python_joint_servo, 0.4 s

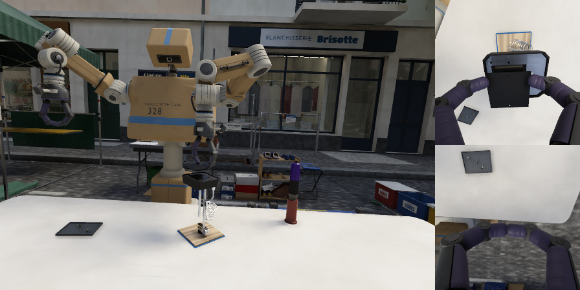R joints 141 45 -127 114 -78 31 -120, 350 -340 337, 0 0 -100, 2 -100 0, 0, tips 0 -7 129, 0 6 129. L joints 116 22 -117 104 -67 17 30, 391 194 232, 2 0 -100, 78 63 1, 50, tips 0 34 136, 0 -32 136. Torso joints 541. Base. Camera 1118 263 409, -99 -3 -14, -4 100 4
right.servo_j([2.461, 0.779, -2.218, 1.982, -1.359, 0.543, -2.102])
right.gripper.move(0.000)
right.move_thumb(0.000, -0.007, 0.129)
right.move_index(0.000, 0.006, 0.129)
left.servo_j([2.017, 0.379, -2.048, 1.820, -1.171, 0.298, 0.519])
left.gripper.move(0.050)
left.move_thumb(0.000, 0.034, 0.136)
left.move_index(0.000, -0.032, 0.136)
torso.move(0.541)
base.move(0.000, 0.000, 0.000)

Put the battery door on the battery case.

right.move_thumb(0.000, -0.004, 0.127)
right.move_index(0.000, 0.002, 0.127)
left.servo_j([1.965, 0.396, -2.065, 1.852, -1.143, 0.217, 0.532])
left.gripper.move(0.035)
left.move_thumb(0.000, 0.026, 0.133)
left.move_index(0.000, -0.020, 0.132)
